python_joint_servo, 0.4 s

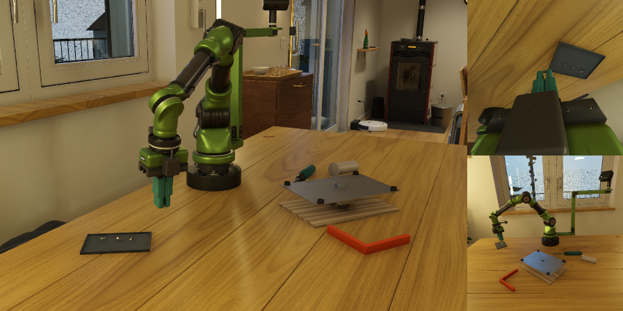R joints 48 38 -36 90 -5 75 -78, 107 -434 860, -12 6 -99, -50 -87 1, 6. Camera 716 -1305 1244, -43 87 -26, 90 45 1
arm.servo_j([0.838, 0.656, -0.629, 1.576, -0.081, 1.306, -1.364])
arm.gripper.move(0.006)

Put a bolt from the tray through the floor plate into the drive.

arm.servo_j([0.617, 0.504, -0.688, 1.622, -0.189, 1.481, -1.110])
arm.gripper.move(0.000)
